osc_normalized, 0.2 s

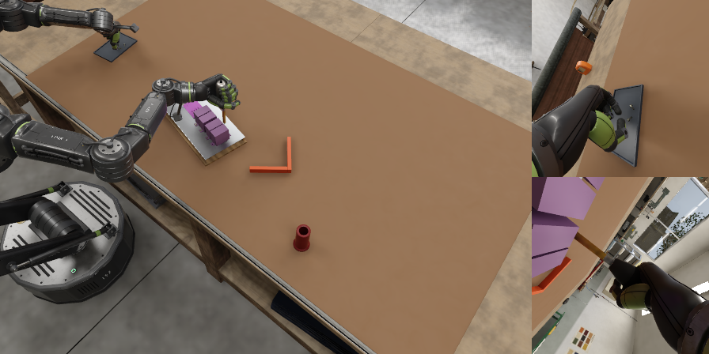R 575 -561 943, 18 -98 -8, 98 19 -10, 0, tips 36 63 103, 20 36 70, 6 35 70, -9 31 65, -22 31 62. L 607 124 780, -11 18 -98, -73 -68 -4, 1, tips 18 -35 106, 18 -58 107, 6 -44 74, -10 -40 66, -21 -39 60. Base. Camera -36 -1171 1863, 42 35 -84, 64 -77 0

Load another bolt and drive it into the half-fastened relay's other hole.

[-0.004, 0.007, -0.059, -0.014, -0.009, -0.004, 1.00, 0.000, 0.000, 0.000, -0.007, 0.000, 0.000, 0.000, 0.000, 0.000, 0.000, 0.000, 0.000, 0.000, 0.000, 0.000, 0.000, 0.000, 0.000, 0.000, 0.000, 0.000, 1.00, 0.000, 0.000, 0.000, 0.000, 0.000, 0.000, 0.000, 0.000, 0.000, 0.000, 0.000, 0.000, 0.000, 0.000, 0.000, 0.000, 0.000, 0.000]
